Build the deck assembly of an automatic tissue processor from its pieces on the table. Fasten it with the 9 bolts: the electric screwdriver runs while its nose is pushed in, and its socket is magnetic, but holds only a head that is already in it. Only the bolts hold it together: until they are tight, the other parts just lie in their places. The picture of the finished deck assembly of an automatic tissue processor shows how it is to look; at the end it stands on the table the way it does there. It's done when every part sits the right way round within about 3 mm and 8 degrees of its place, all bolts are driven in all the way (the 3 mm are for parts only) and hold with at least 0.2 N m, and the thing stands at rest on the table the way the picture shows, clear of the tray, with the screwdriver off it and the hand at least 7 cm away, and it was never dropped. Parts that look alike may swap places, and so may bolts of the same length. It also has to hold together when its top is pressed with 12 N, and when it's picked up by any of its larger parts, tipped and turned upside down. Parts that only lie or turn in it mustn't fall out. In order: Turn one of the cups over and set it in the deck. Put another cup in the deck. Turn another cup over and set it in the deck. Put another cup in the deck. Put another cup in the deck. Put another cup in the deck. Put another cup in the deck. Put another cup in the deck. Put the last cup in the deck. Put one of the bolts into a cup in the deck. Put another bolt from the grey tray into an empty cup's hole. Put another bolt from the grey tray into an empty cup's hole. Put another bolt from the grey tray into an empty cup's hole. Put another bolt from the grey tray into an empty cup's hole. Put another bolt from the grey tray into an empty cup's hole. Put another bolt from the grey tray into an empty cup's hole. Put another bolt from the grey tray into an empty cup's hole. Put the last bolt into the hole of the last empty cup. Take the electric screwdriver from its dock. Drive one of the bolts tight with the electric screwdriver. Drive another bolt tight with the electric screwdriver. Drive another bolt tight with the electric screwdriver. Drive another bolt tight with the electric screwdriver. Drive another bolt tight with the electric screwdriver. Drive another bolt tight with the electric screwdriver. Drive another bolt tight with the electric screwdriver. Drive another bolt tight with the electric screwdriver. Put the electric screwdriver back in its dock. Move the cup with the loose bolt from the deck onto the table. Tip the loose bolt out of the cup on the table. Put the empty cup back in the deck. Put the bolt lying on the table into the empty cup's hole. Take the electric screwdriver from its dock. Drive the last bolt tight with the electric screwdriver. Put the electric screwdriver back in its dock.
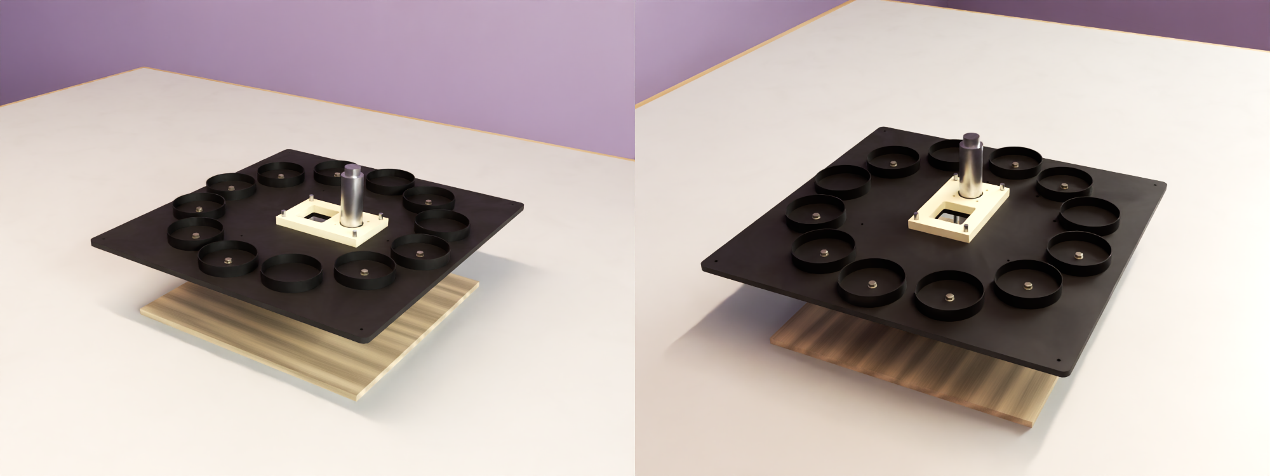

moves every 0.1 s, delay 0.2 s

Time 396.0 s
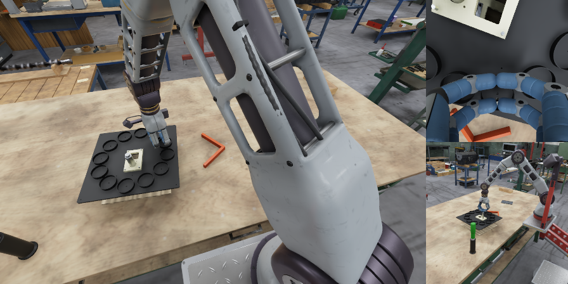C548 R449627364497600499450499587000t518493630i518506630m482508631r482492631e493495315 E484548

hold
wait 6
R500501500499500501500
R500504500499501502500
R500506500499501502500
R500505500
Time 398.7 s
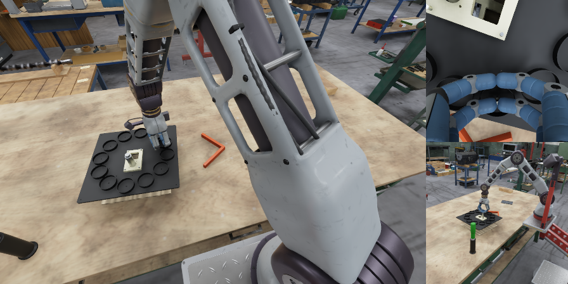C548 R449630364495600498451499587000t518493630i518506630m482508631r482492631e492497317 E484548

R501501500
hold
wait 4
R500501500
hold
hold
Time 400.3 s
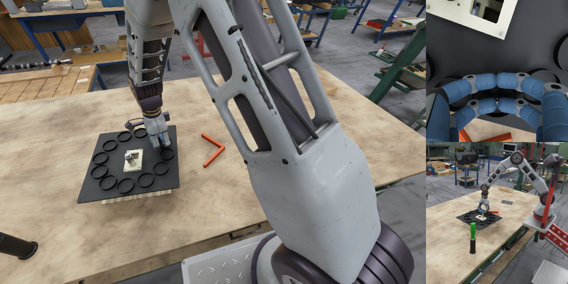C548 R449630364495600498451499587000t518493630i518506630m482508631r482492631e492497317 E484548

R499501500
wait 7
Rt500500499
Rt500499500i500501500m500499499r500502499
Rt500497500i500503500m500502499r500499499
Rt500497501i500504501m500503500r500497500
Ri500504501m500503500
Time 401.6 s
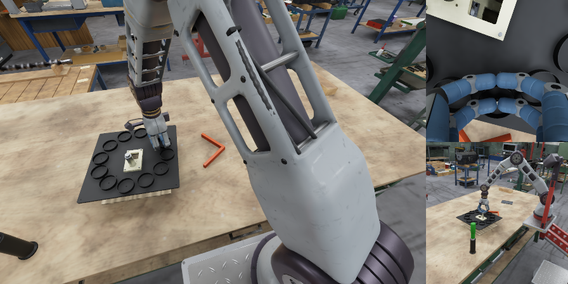C548 R449631365495600498451499587000t518492630i518506630m482508631r482492631e491498317 E484548

hold
R500499500r500499500
R500498500
R500496500
R500494500
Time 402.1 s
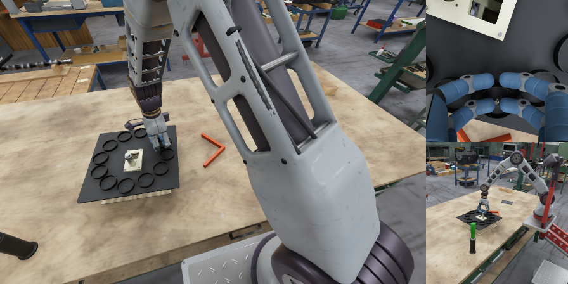C548 R449631365495600498451499587005t518489631i518511631m482511631r482489631e492498317 E484548

R500494500
hold
hold
hold
hold
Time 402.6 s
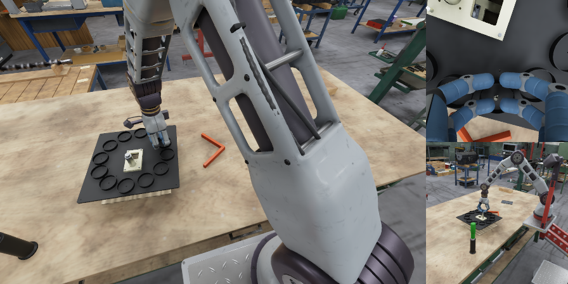C548 R449629365495600498451499587006t518489631i518511631m482511631r482489631e492496316 E484548

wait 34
R501498500
R504494501
R510490504
R520491508
R529493512499500501500
R536494515
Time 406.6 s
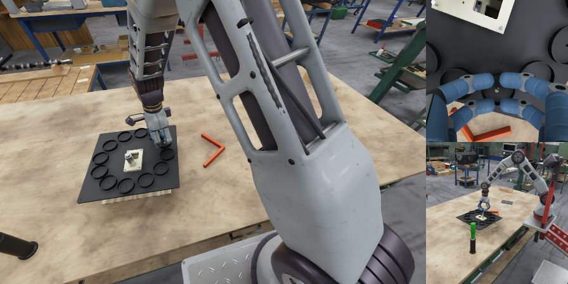C548 R452626366495600498451499587006t518489631i518511631m482511631r482489631e494495316 E484548

R540494516
R543495516
R544496517500500500500
R545496516
R546496516499500501500
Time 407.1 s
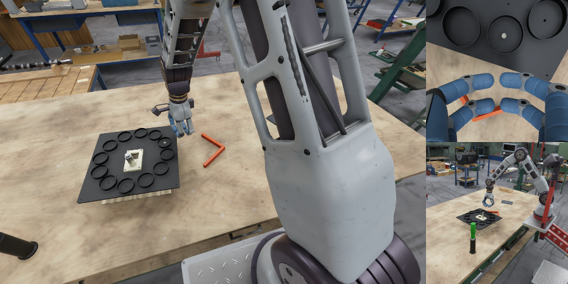C548 R472623373494600497451499587006t518489631i518511631m482511631r482489631e505491318 E484548

R547496517
R547498518
R546498519500500500500
R546499520
R547499519500500500500
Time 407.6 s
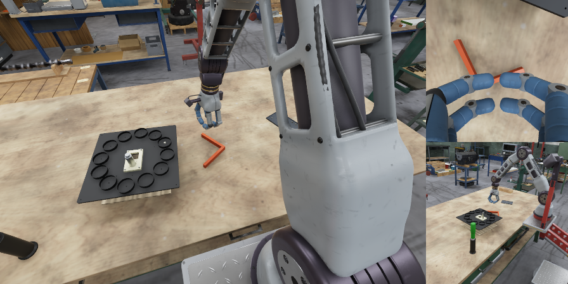C548 R497621382492600496451500587006t518489631i518511631m482511631r482489631e519490322 E484548

R547500518499500500500
R545501519
R545503519500500500500
R546506517500500501500
R546509515
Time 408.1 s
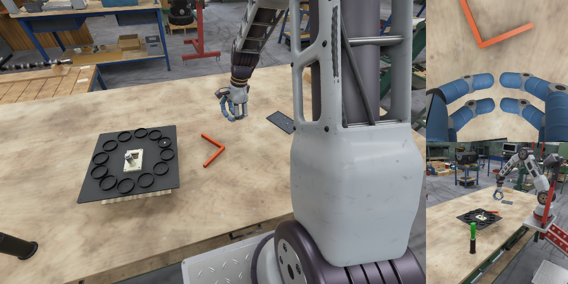C548 R522621392491599495451500587006t518489631i518511631m482511631r482489631e532492327 E484548

R544511516
R544513517500500500500
R544516517
R543519516499500500500i500499500m500499500r500501500
R542523515
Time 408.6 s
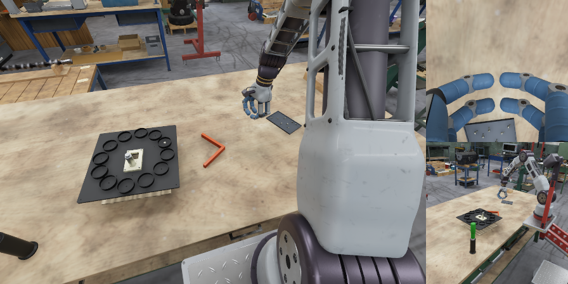C548 R546626400489599495451499587006t518489631i518511631m482511631r482489631e545498335 E484548

R541525515500500500500
R539526514
R537526514500500501500
R536526514
R534524514
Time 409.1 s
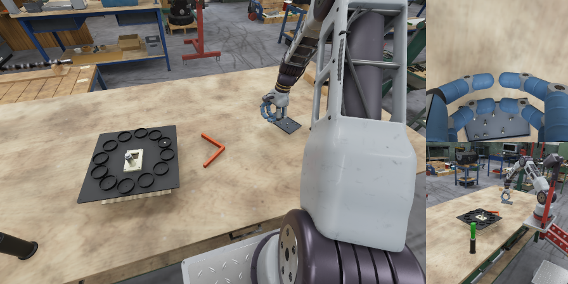C548 R568639408489599493451500587005t518489631i518510631m482510631r482490631e558511344 E484548

R527519511
R518513508
R509506504
hold
R500500500500500500500
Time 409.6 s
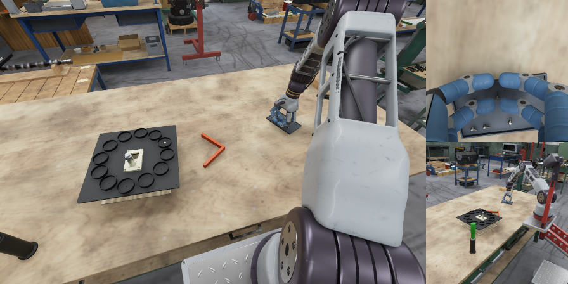C548 R582649413488599493451500587005t518489631i518510631m482510631r482490631e568525349 E484548

hold
hold
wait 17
R499501499
R495505497501498499500
R494507496
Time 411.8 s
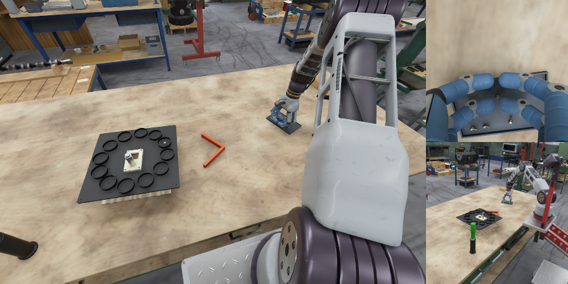C548 R583649413488599493451500587005t518489631i518510631m482510631r482490631e568526349 E484548

R496507497
R499506499500499500500
hold
Rt500503500i500497500m500497500r500503500
Rt500505500i500495500m500495500r500505500
